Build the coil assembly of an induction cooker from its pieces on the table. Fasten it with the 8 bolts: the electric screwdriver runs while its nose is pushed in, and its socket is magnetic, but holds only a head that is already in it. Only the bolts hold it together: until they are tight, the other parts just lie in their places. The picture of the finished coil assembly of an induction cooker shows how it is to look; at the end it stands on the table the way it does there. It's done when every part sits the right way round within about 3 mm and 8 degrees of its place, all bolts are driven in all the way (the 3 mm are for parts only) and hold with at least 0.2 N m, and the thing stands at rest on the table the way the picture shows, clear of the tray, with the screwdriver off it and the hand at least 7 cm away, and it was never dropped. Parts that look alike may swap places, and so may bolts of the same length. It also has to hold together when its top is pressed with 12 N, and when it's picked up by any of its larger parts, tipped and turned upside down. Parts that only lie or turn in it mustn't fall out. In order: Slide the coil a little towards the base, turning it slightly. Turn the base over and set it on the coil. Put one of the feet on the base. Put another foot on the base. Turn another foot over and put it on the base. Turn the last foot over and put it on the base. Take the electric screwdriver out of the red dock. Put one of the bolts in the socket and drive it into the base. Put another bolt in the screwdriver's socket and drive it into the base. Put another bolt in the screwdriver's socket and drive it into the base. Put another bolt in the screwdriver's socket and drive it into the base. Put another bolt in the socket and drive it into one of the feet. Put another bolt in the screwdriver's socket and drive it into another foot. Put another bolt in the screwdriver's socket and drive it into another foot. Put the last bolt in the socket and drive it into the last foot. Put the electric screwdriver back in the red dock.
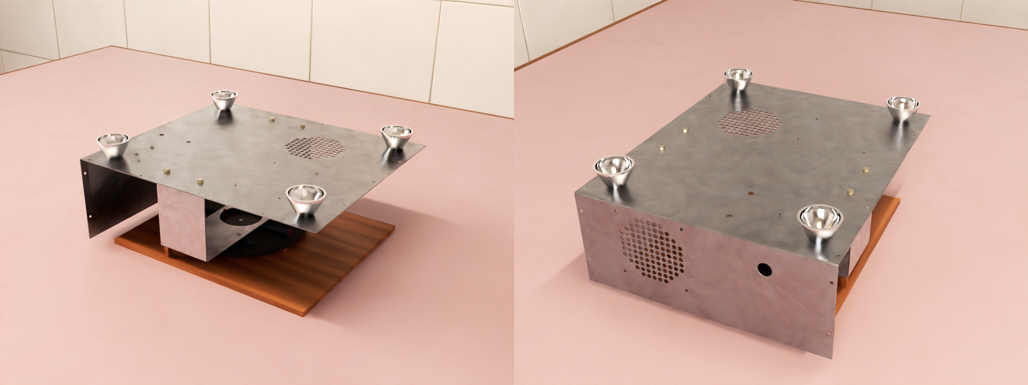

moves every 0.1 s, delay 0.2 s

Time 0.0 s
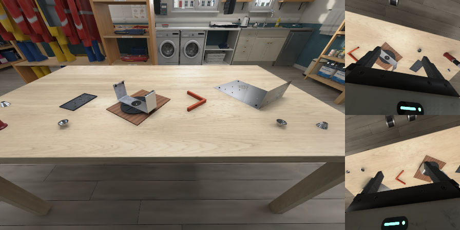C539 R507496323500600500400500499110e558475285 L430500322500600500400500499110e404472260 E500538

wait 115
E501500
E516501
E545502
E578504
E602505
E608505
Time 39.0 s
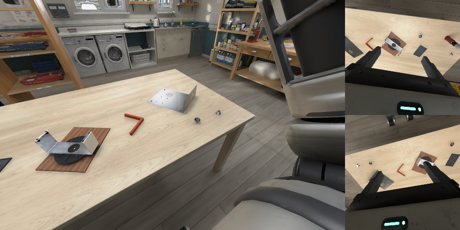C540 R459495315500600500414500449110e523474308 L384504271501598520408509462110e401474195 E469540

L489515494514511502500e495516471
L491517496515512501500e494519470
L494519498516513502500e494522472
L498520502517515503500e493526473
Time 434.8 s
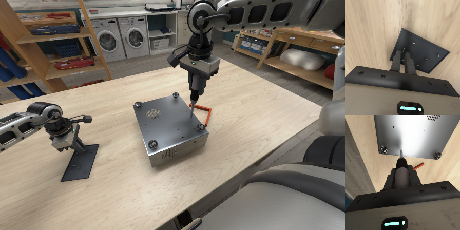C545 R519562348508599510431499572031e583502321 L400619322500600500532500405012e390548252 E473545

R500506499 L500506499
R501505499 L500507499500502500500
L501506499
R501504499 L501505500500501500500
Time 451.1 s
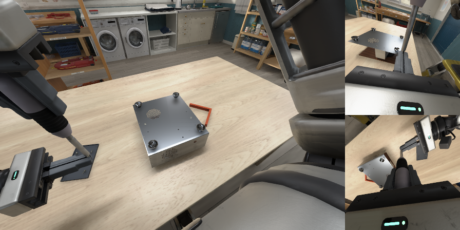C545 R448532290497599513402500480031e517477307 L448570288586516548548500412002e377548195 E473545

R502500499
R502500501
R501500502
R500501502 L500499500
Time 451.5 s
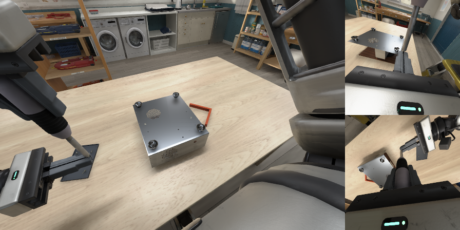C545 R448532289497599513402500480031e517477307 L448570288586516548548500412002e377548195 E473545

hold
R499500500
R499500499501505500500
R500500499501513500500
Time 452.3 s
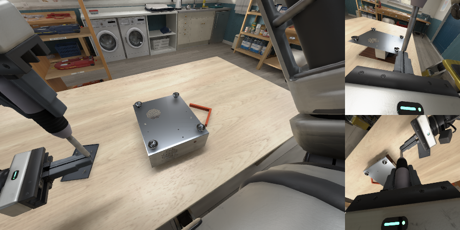C545 R448532289500599513400500496031e516476306 L448570288586516548548500412002e377548195 E473545

R501500500500520500500
R501501500500520500500
R501500500500519500500
R501500500500519500500
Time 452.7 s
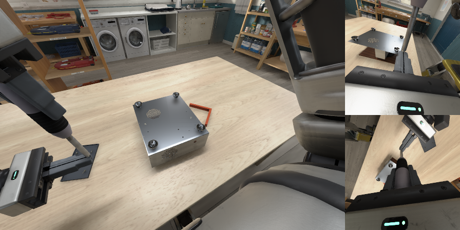C545 R448532289504599513403500525031e516474302 L448569288586516548548500412001e377548195 E473545

R501500500500519500500e499495492
R501500500501519500500
R501500499501519500500
R501500500500519500500
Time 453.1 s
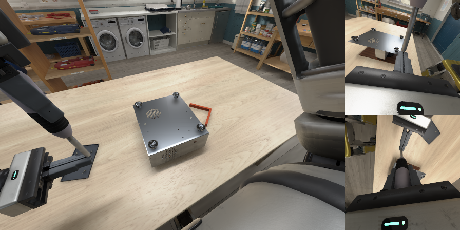C545 R449532289507599511415500552031e515472300 L448569288586516548548500412001e377548195 E473545

R500500500500519500500
R500499499501519500500
R500499499501513500500
R500499500501504500500
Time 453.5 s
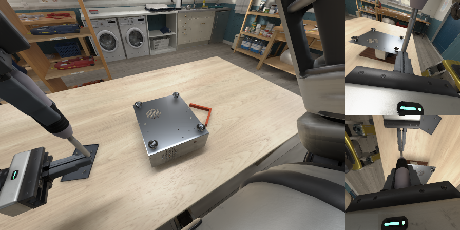C545 R449533289510599508434500575031e514471298 L448569288586516548548500412002e377548195 E473545

R500499501500497500500
R500500500500495500500
R500500500501495500500
R500501500501495500500
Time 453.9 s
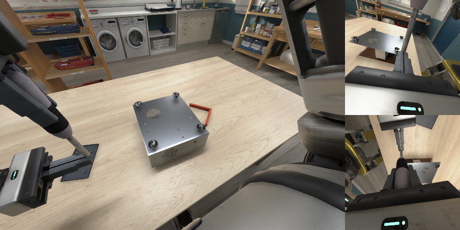C545 R449533289511599508441500581031e514471297 L448569288586516548548500413002e377548195 E473545

hold
hold
R500500500500499500500
hold
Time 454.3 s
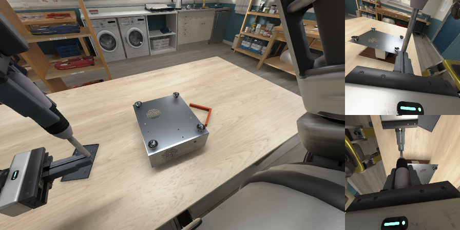C545 R449533289510599509436500577031e514471297 L448570288586516548549500413002e377548195 E473545

hold
hold
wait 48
L500500500500500500515
L500500500500500500510
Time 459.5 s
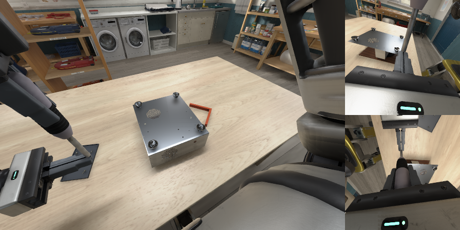C545 R449533289510599509436500576031e514471297 L448569288586516548548500412002e377548195 E473545

hold
L500500500
hold
R500497500 L497499498
R501494500 L493499497
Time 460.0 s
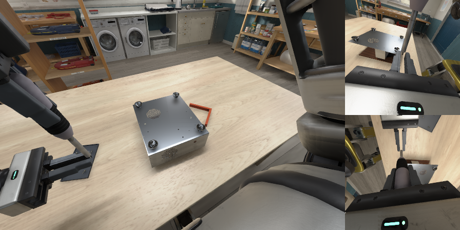C545 R449533289510599509436500576031e514471297 L448569288586516548548500412012e377548195 E473545

R503488503 L484498495497499503500
R506483508500501500500 L474498495492499507500
R511482516e514494503 L466500498487499513500
R516485524500502500500 L461505502482497519500
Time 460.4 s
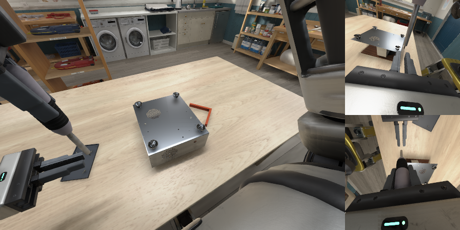C545 R450530290510599509436500576031e515471297 L443569287585520548549499413012e377545193 E473545

R521494530500502500500 L460512507477495523500
R525502534500502500500 L461518511474494526500
R525512538500503500500 L464526515474492528500
R524520539e523508518 L467532517475490529500e495500545
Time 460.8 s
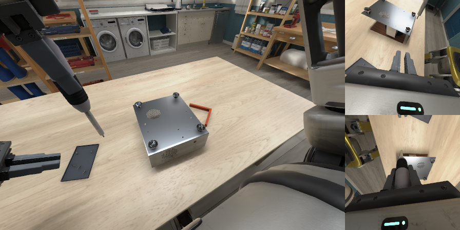C545 R457526301510599509438500578031e522470301 L426572288572557540555489417012e376539194 E473545

R522526538500502500500 L470538517477490529500
R520529536500502500500 L472542517479490528500
R518532531500502500500 L477547516482491526500
R516533525500502500500 L481550513485492523500
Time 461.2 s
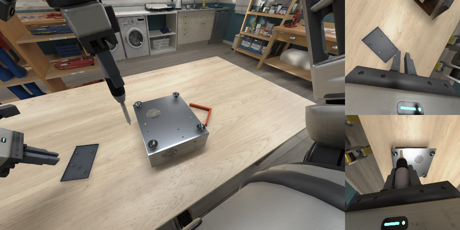C545 R468535318510599508441500580031e533473310 L412586295535592520571488431012e374539212 E473545

R512533518e507510511 L487548509489494517500
R508532512 L493545505492496512500
R504527507 L497538502496498507500
R501521503500501500500 L499529501498499504500
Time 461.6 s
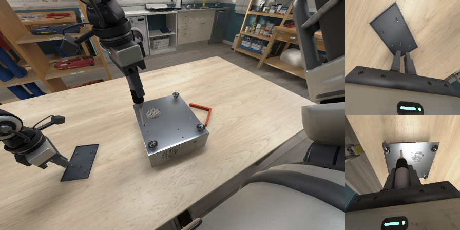C545 R474550328510599508442500582031e538479317 L404607300505600503581498441012e377543230 E473545

R500513500 L500518501
R500507500 L501510500
L501504500
R500500500
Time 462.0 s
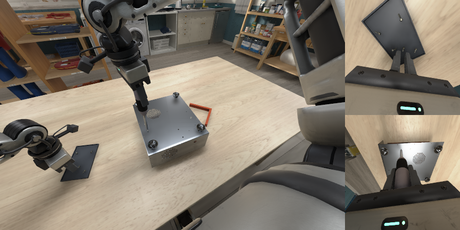C545 R475559329510599508443500582031e537482320 L403618301499600499582500443012e380548235 E473545

hold
hold
hold
hold
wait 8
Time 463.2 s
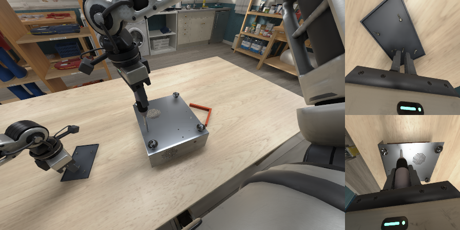C545 R475559329510599507443500582031e537483320 L403618301499600499582500443012e381549235 E473545

hold
hold
hold
hold
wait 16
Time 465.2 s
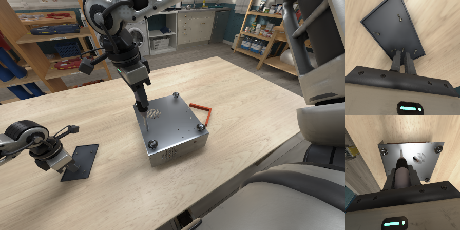C545 R475559329510599507443500582031e537483320 L403618301499600499582500443012e381549235 E473545

hold
hold
hold
hold
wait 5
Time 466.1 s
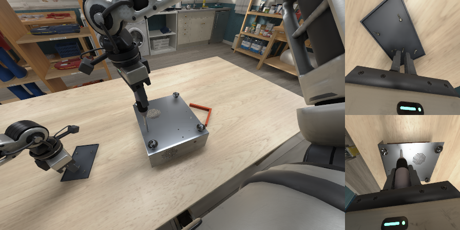C545 R475559329510599507443500582031e537483320 L403618301499600499582500443012e381549235 E473545

hold
hold
hold
hold
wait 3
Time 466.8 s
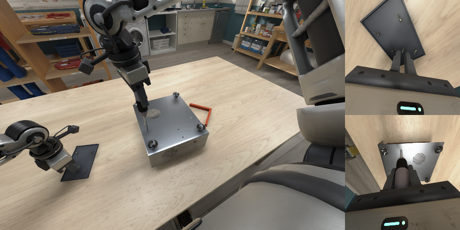C545 R475559329510599507443500582031e537483320 L403618301499600499582500443012e381549235 E473545

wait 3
R500500500
R501501501
R501501501
R500501501
